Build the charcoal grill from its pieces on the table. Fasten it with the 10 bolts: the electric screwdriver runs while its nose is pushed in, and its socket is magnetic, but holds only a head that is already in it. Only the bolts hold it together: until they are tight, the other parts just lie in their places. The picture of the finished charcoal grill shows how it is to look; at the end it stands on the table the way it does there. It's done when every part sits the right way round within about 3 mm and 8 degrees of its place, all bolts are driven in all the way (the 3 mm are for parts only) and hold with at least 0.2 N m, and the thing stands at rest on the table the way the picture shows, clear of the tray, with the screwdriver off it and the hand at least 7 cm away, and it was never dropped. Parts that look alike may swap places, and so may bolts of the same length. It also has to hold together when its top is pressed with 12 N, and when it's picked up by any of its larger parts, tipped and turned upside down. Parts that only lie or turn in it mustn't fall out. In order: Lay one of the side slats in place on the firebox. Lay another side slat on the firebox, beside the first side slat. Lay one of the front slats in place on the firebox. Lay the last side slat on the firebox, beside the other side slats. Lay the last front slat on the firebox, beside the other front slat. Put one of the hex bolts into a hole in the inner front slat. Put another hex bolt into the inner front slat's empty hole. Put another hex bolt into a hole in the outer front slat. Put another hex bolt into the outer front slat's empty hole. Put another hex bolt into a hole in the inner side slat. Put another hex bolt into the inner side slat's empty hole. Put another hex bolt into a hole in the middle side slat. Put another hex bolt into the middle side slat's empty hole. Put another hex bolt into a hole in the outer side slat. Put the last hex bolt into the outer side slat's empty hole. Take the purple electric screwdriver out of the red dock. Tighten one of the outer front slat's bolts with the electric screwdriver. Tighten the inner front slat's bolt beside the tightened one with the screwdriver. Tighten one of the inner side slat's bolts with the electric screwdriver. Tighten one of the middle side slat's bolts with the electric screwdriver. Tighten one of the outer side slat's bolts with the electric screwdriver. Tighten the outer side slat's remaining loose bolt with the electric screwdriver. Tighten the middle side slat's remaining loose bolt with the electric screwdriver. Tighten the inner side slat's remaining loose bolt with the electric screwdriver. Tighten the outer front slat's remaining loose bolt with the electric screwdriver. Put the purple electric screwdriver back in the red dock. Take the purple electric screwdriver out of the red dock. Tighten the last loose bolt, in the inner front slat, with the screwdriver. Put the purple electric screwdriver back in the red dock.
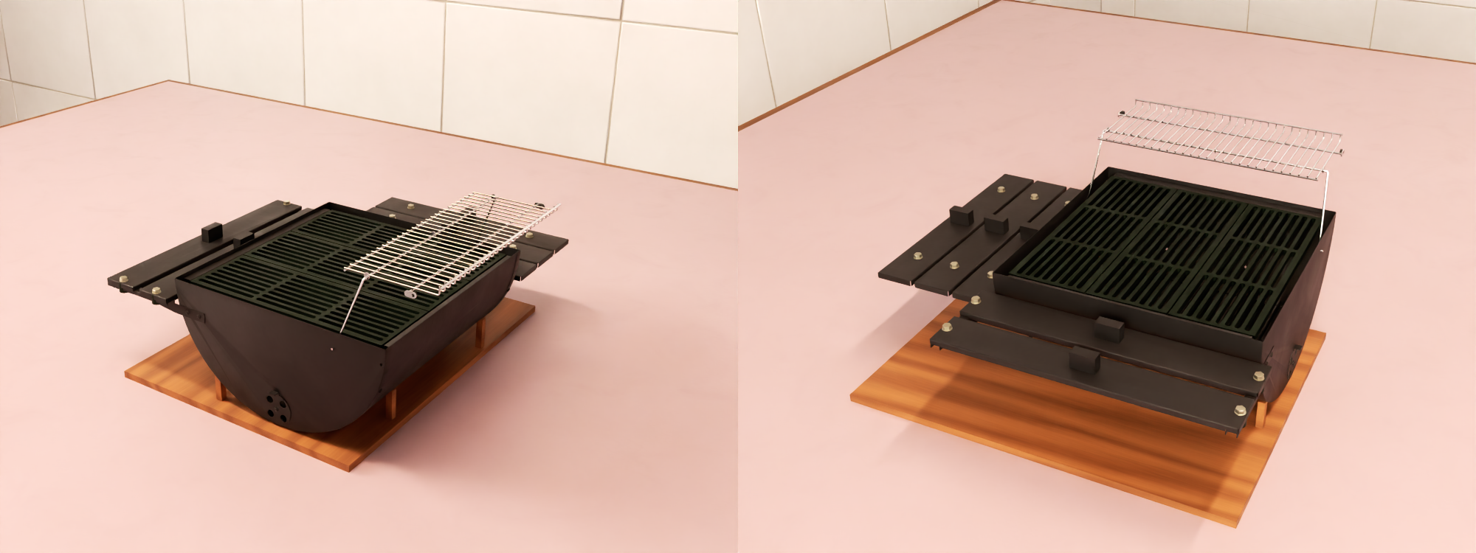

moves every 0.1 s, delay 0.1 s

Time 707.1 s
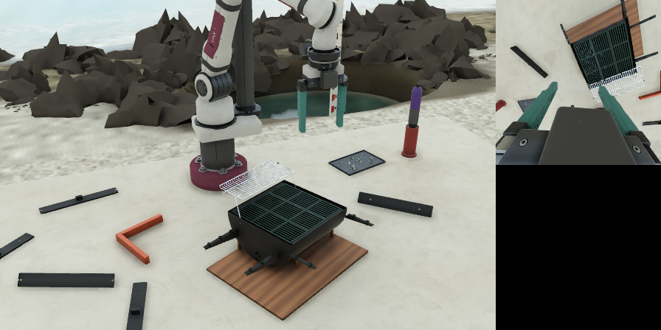C528 R539622526501600500404501471080

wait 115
R497494500
R492488499500501500500
R481491498499503500500
R470499498499504500500
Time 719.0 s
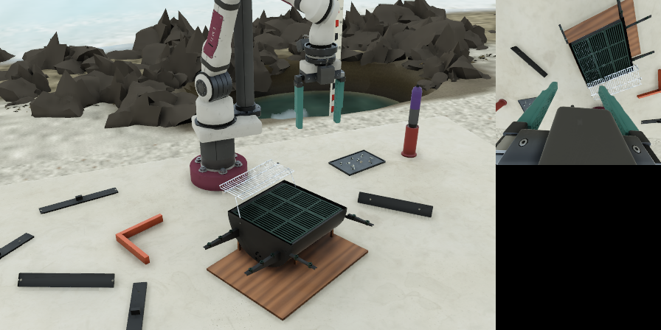C528 R536619525501600500404501472080

R461504496499505501500
R455507493498506501500
R451509493498506501500
R451511496498506502500
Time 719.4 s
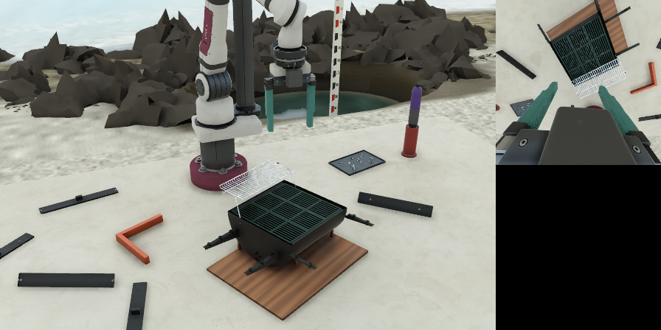C528 R519621523502600497402501480080

R451512496498506502500
R450513495498506502500
R450513494498506502500
R450512494498506502460
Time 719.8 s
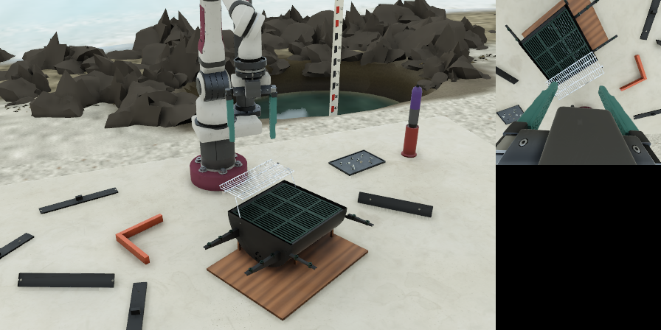C528 R497627521501600494401500489080

R450513495498506502460
R450515495498506502460
R451516495498506502465
R451516495497507502500
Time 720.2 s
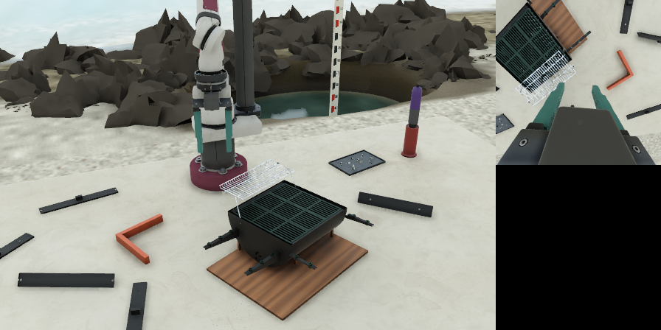C528 R476633519500600491400500498046

R450515495497507502500
R449514494498506502500
R449514494498506502500
R450514495498506503500
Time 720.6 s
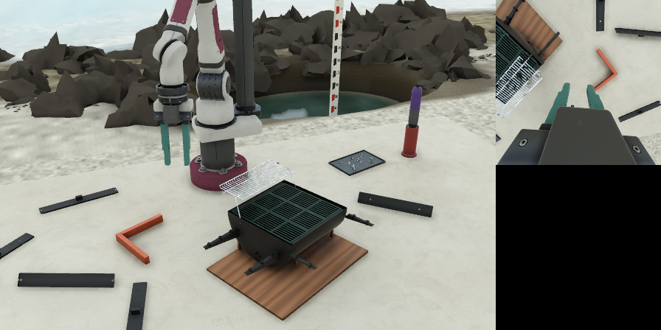C528 R454639516499599488400500507033

R451515494498506503500
R451516494498506502500
R451516494497506502500
R451516495497506502500
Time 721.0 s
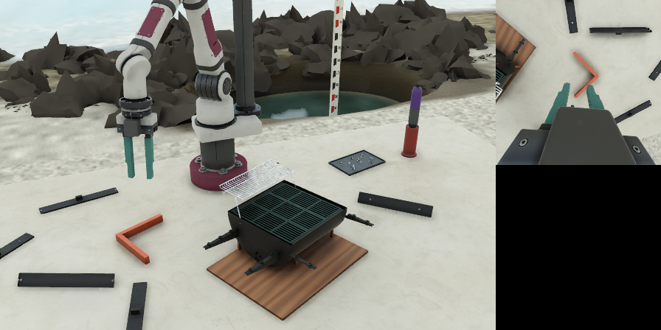C528 R433646514497599486401499516033

R451516495498507502500
R452516494498507502500
R451517494498506502500
R451517495498506502500
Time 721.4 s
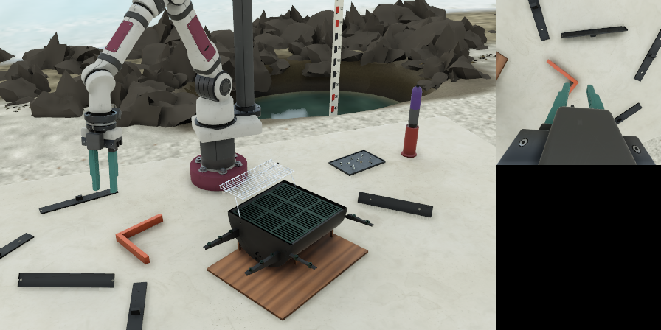C528 R412653512495598483403499525033

R451517495497506502500
R451518495497506502500
R451519495498506502500
R451520495498507502500
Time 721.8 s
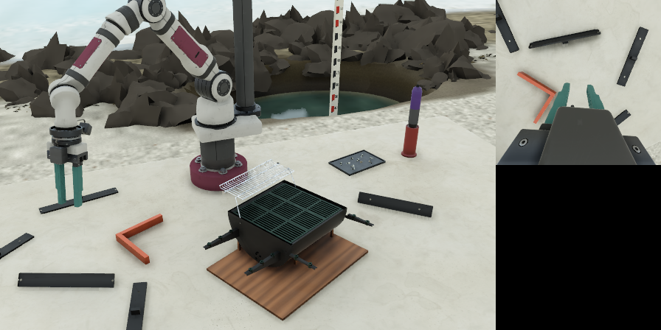C528 R391661510493598481406500534033

R451520494497507502500
R451519494497506502500
R452519495498506502500
R454519495498506501500
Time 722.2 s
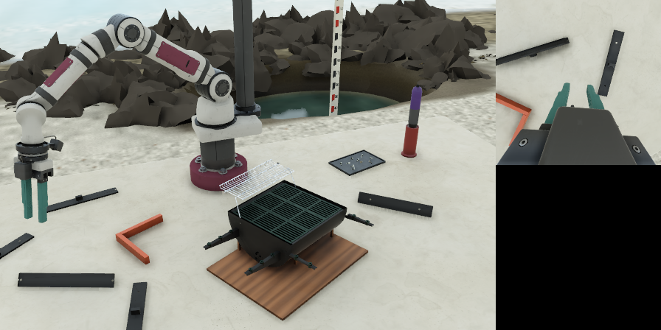C528 R370669507490597479409500542033

R458518495497505501500
R463517496497504502500
R470515496498504502500
R476514496499503502500
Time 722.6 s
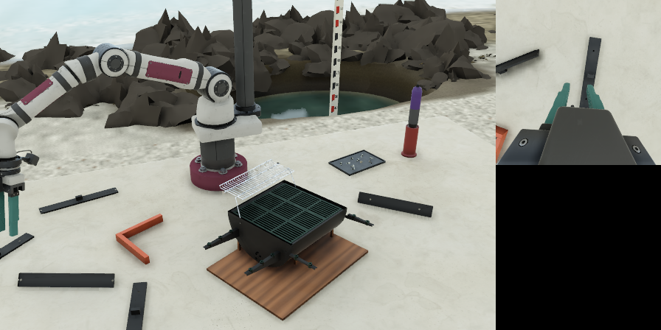C528 R354676506488597477412501548033

R482513497499502502500
R487513498499502501500
R491513498
R495513498499501501500
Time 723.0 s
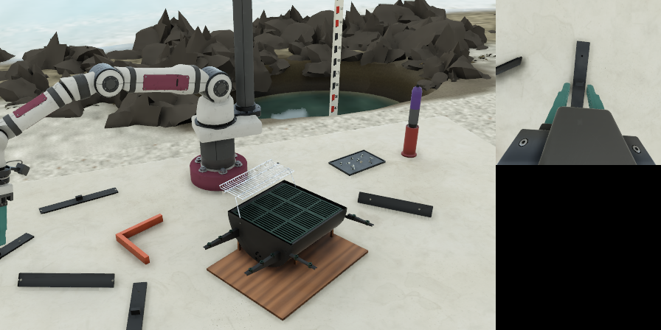C528 R347682505487596477414501551033

R498509499
hold
hold
hold
hold
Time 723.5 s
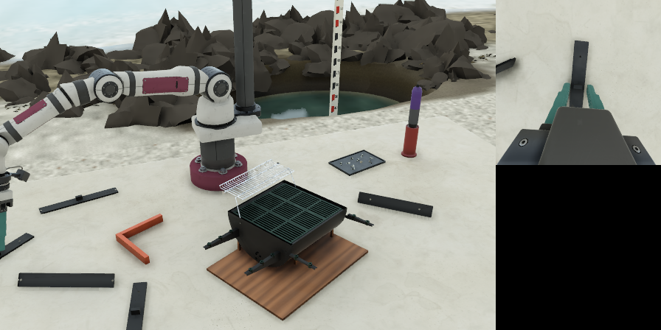C528 R346685504486596476414500552033

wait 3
R500504500
R500508500
R500509500
R500506500
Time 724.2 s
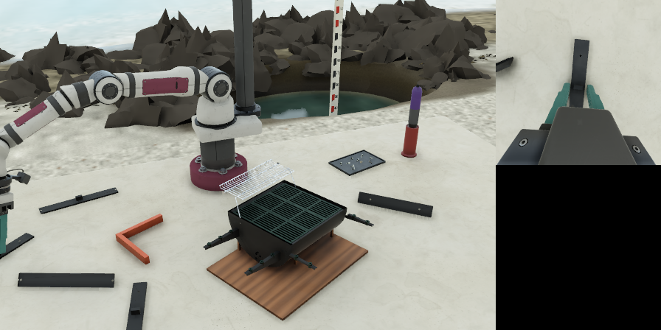C528 R346687504486596476414501552033

R500504500
R500503499
hold
hold
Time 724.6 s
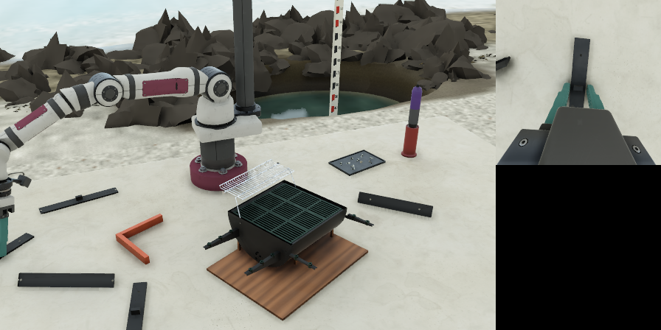C528 R346689504486596476414500552033

R500500500500500500468
hold
hold
hold
hold
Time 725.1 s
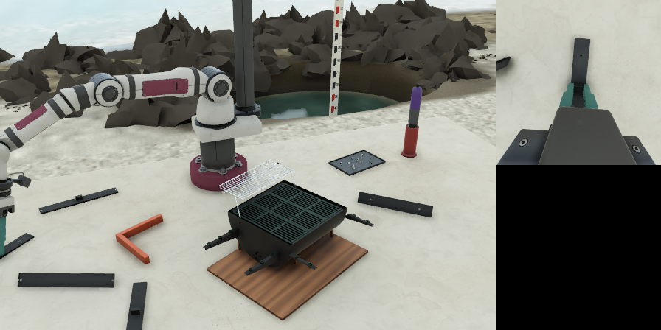C528 R346689504486596476414500552017

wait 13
R501497500
R503489500500501499500
R508482499500503498500
R520480496501507496500
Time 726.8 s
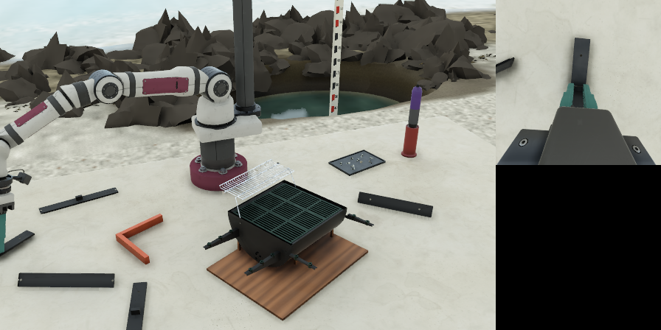C528 R347686504486596476415501553017

R532481493502510494500
R542483491502513492500
R548485490502515491500
R550488491503517491500
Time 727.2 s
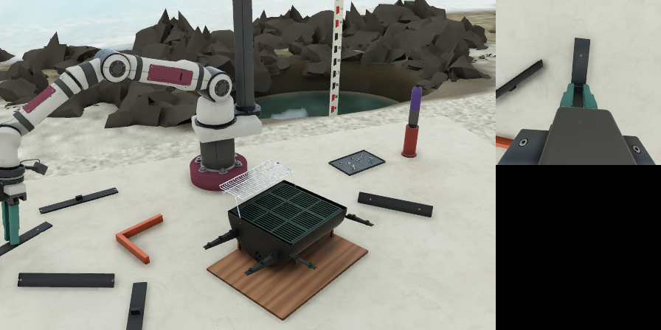C528 R362678501491597480426507567017

R550489491504517492500
R550490490505517493500
R550490489505517494500
R550491489505518494500
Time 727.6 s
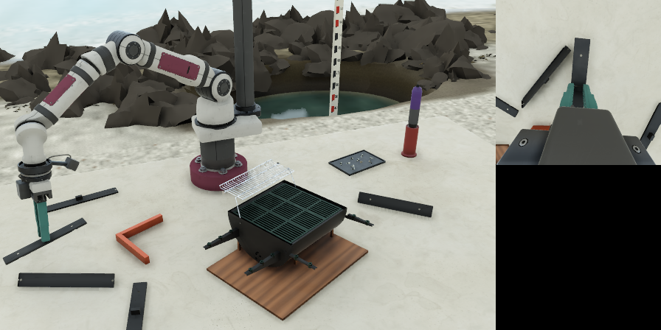C528 R383673496496599487446509584017

R550492490505518495500
R551493491506518497500
R551493492506518497500
R550494491505519498500
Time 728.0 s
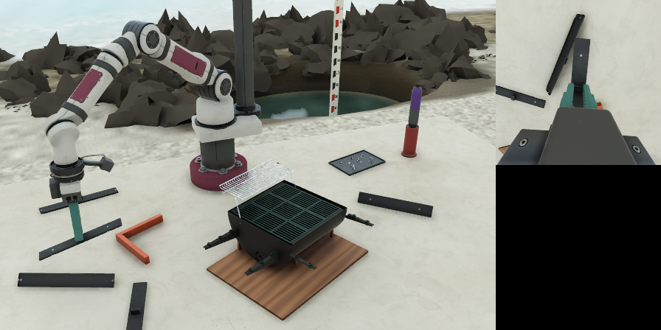C528 R405670492498600496471503596017

R549495489505519500500
R549495489505518501500
R550495490505518501500
R551495490504519502500
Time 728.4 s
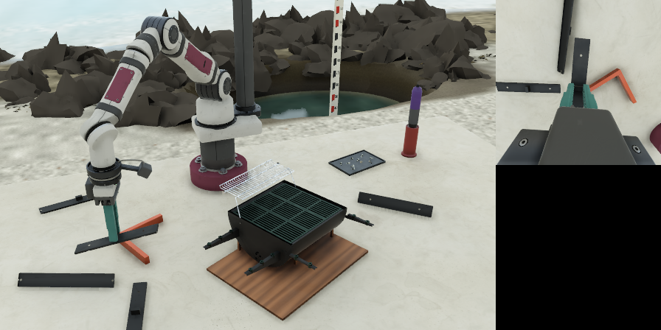C528 R427667488497600504499496600017

R551494490504519503500
R551495490504518504500
R550496490503518505500
R549498489502519505500
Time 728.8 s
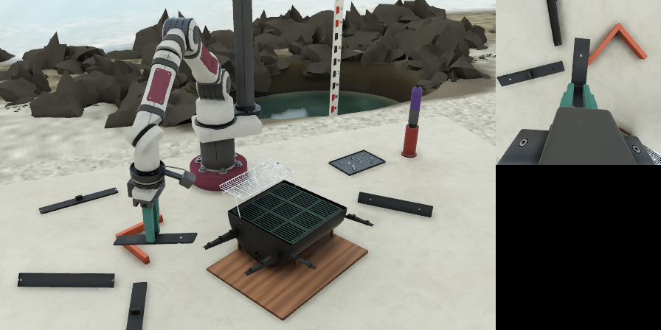C528 R449665484492599511527491596017

R547499489502518505500
R546500490501517506500
R544500491500517507500
R540501492499515507500
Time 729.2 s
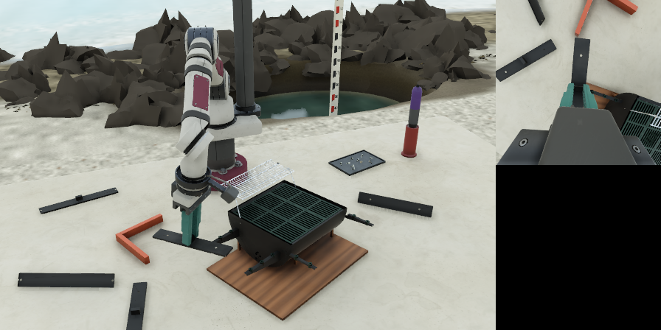C528 R469664479486598517552493585017

R535502492499513506500
R530504492499511505500
R524506494499509503500
R515510496499505502500
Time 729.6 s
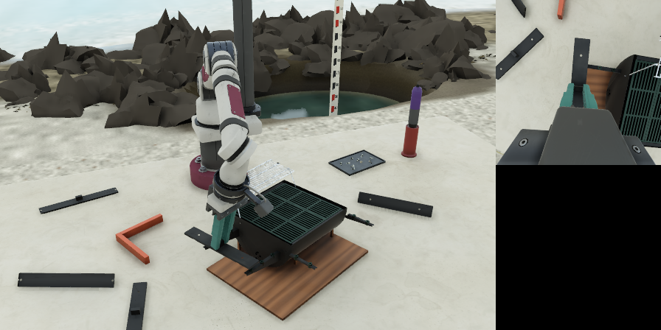C528 R483665476480596519568499574017

R508511498499503501500
hold
hold
hold
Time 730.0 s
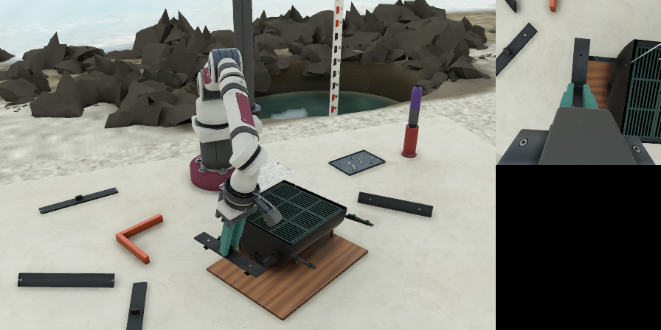C528 R486669475480596519571501571017

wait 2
R500501500
hold
R500500500
R500501500
R500503500
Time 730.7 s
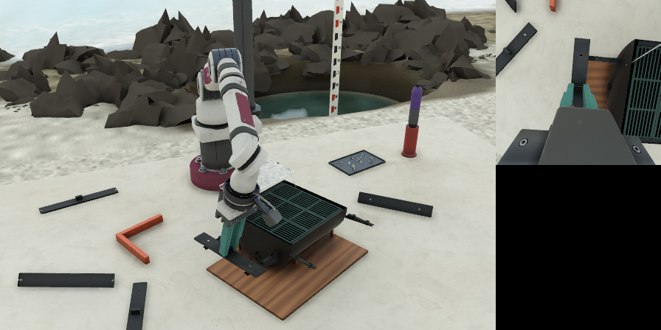C528 R486669475480596519570501571017

R500504500
R500504500
R500503500
R500502500
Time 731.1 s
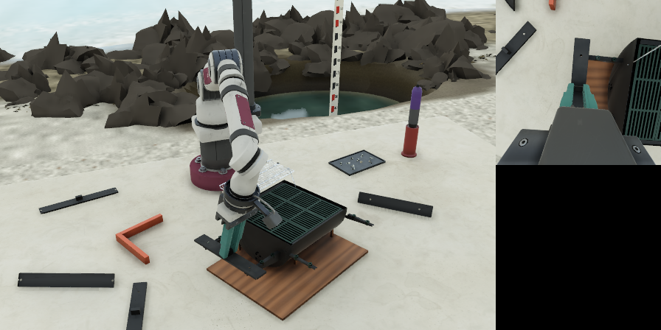C528 R486670475480596519571501571017

hold
R501501500
R501502500
hold
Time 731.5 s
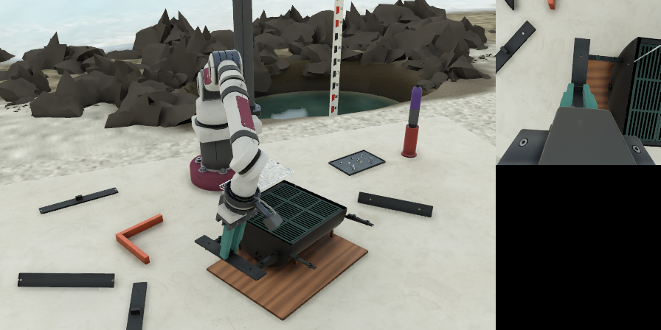C528 R487671475480596519571501571017

R500502501
hold
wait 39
R500502500500500500515
R500502500500500500508
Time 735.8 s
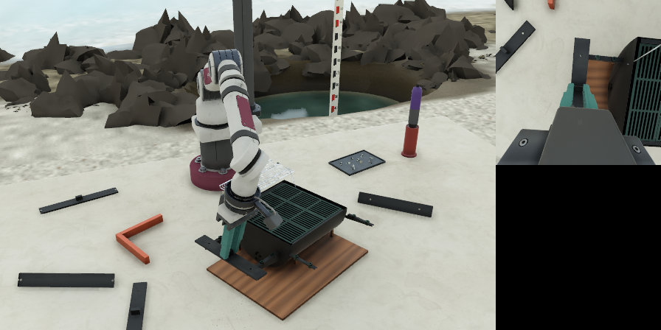C528 R487671475480596519571501571017

hold
hold
R499499500
R499492500500499500500
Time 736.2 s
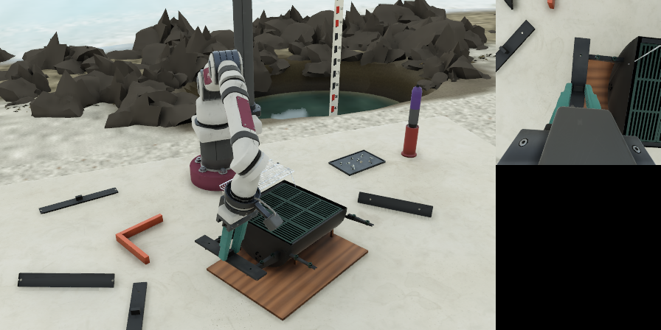C528 R487671475480596519571501571025

R497484499500498500500
R488483494500494499500
R478488489500489498497
R469495485499484498507
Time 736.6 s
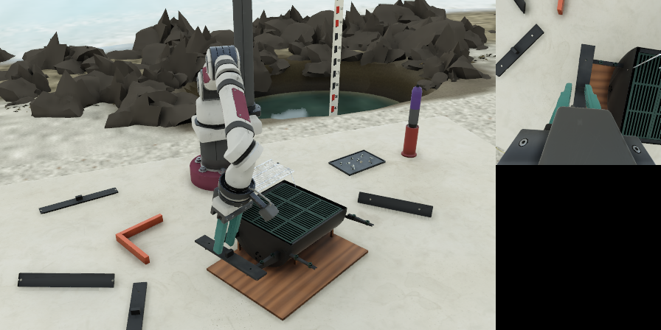C528 R483665473480596517565500576025

R463501482499480497500
R461506480498479497500
R461510480498479497500
R460513480498479497500
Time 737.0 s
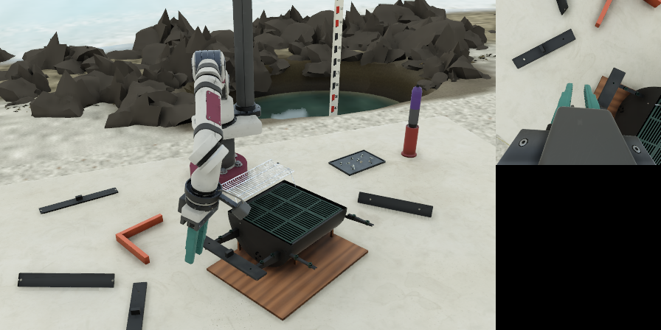C528 R467666466481598510541499591022

R460516481498480498500
R463517482498481498500
R466516483498482498500
R470517485499484498500
